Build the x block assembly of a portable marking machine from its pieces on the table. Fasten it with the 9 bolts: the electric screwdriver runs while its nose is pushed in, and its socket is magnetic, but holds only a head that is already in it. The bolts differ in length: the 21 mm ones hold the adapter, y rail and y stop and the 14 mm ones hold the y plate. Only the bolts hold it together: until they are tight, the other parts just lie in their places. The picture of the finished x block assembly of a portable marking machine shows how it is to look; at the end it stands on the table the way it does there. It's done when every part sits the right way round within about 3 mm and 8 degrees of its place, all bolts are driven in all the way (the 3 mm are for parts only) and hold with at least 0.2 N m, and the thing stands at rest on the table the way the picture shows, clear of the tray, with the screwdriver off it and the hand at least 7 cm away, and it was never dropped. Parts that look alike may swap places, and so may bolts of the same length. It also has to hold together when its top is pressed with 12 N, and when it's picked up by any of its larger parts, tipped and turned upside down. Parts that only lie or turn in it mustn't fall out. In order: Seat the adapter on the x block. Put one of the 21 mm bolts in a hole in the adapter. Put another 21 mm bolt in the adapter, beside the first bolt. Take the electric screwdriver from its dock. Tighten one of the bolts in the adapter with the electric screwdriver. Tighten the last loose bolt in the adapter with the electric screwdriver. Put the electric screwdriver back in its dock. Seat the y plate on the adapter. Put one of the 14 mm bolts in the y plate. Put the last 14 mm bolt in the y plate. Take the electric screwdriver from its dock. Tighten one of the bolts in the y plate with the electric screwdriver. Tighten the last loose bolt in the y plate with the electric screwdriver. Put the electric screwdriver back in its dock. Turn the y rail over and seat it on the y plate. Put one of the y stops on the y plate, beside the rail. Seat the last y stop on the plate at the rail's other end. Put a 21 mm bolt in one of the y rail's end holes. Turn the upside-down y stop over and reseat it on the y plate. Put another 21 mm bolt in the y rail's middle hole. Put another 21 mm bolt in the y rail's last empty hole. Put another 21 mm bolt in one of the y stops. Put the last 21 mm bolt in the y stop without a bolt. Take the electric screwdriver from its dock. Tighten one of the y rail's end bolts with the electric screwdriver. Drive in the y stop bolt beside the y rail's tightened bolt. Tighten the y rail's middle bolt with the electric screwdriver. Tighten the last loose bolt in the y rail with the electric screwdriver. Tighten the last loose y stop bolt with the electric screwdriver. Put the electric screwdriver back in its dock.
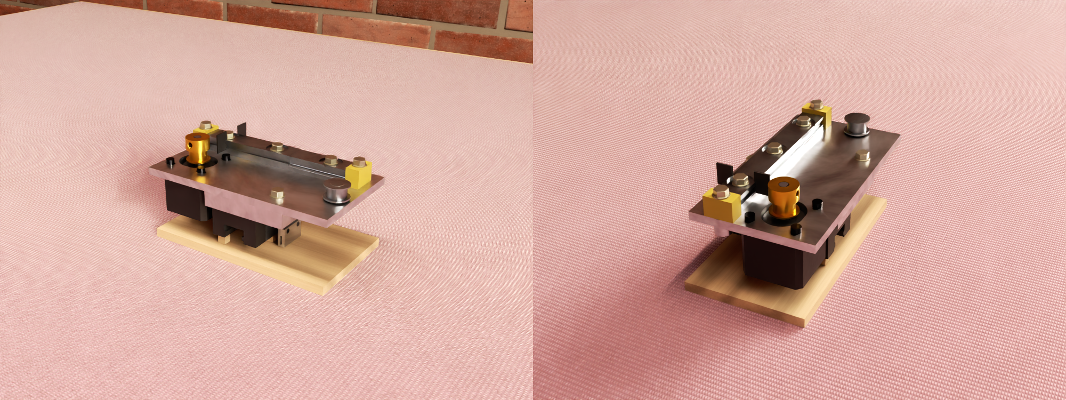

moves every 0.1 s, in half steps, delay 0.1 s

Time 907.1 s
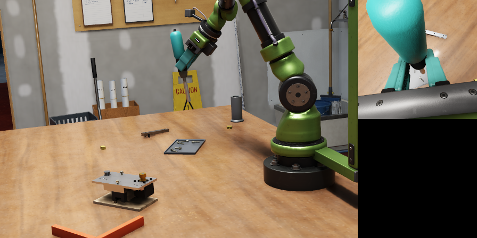C512 R498550675439574529540498592030e537485585

R450502403498458501500
R452502402498458501500
R451502401498458501500
R455500399496458501500
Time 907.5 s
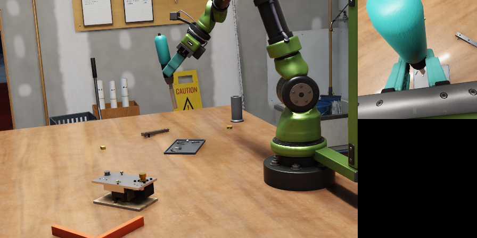C512 R487551655434574508511499599030e545481580

R460500400496460501500
R462502401498460501500
R462504399499458503500
R464504400497458503500
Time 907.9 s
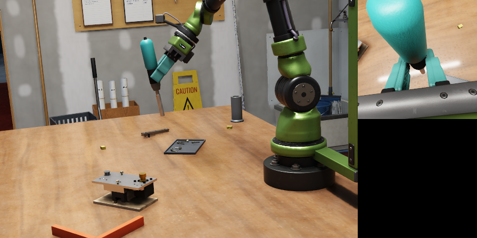C512 R478552633434574487481500598030e551479578

R467504401497458503500
R467504403497458503500
R468506405498460505500
R470508405496460506500
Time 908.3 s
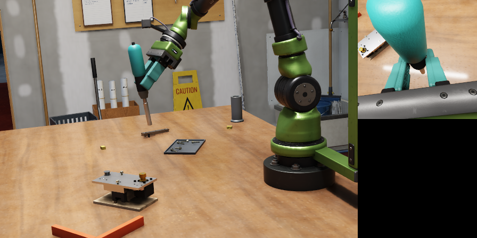C512 R471553612440573466452501588030e551480577

R474510403495460504500
R476510404495460504500
R479510406496458506500
R481512407496458506500
